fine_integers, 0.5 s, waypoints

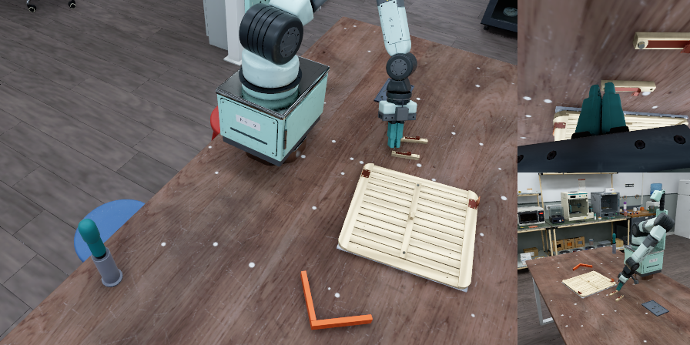R 318 160 36, 25 -35 -90, 81 59 -1, 6. Camera 485 -836 903, -37 57 -73, 84 54 0
31772,16001,3599,12369,24367,-2915,615

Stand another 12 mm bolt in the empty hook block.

31875,15977,3049,12338,24386,-2914,366
